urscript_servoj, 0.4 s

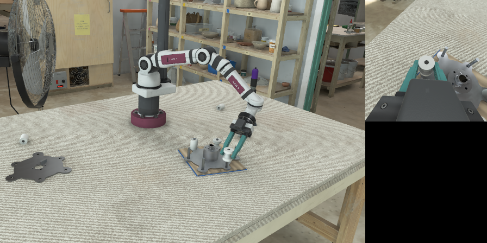R joints -18 69 60 -81 82 101, 552 -20 829, 22 -76 -61, -96 -27 -1, 35. Camera 1332 -920 1419, -70 60 -37, 63 77 6
servoj([-0.3187, 1.1985, 1.0554, -1.4193, 1.4284, 1.7632])
rq_move(143)

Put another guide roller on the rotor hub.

servoj([-0.3192, 1.2108, 1.0519, -1.4273, 1.4283, 1.7730])
rq_move(172)
